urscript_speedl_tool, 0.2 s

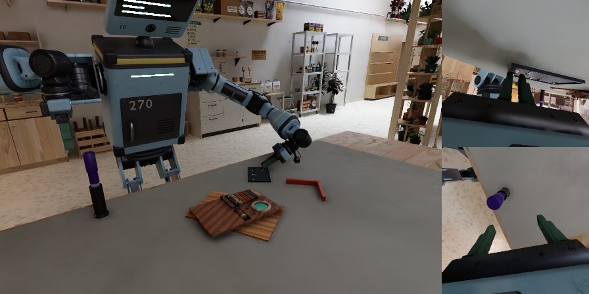R -439 190 675, 0 100 0, 49 0 -87, 85. L 188 447 1070, -80 60 3, -4 0 -100, 12. Base. Camera 472, -1 31 95, 100 3 0

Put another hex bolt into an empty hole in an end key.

speedl(in_tool([0.000, 0.000, 0.000, 0.00, 0.00, 0.00]), a=5) # right
rq_move(57) # right
speedl(in_tool([0.006, 0.001, 0.005, 0.05, 0.00, 0.04]), a=5) # left
rq_move(227) # left
set_base([0.000, 0.000, 0.00])
